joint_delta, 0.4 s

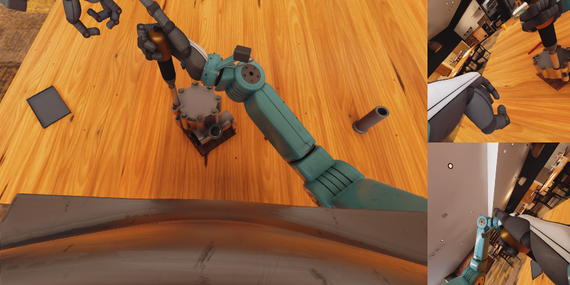R joints 31 2 -42 92 112 -36 12, 400 158 342, -50 82 29, 87 48 12, 0, tips 68 94 79, 22 39 82, 5 31 71. L joints 56 46 -28 93 76 -83 -22, 542 278 258, 1 0 -100, -66 75 0, 8, tips 18 -30 107, 18 -64 108, 7 -43 74. Torso joints 322. Base. Head 3 66. Camera 122 3 594, 40 2 -92, 4 -100 0

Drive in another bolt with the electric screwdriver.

R547512536472523466522500t496502501i500500492m500503492 L499500500500500500500501t500500499i500500500m500500500
